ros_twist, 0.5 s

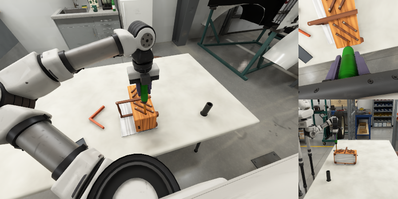R 584 -94 320, 0 0 -100, -1 -100 0, 33. Base. Head -16 49. Camera 244 -21 669, 63 -18 -76, -27 -96 0

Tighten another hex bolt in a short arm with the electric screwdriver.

twist: {linear: {x: 0.000, y: 0.000, z: -0.002}, angular: {x: 0.00, y: 0.00, z: 0.00}}
gripper: {position: 0.023}
cmd_vel: {linear: {x: 0.000, y: 0.000}, angular: {z: 0.000}}
head: {pan: 0.00, tilt: 0.00}
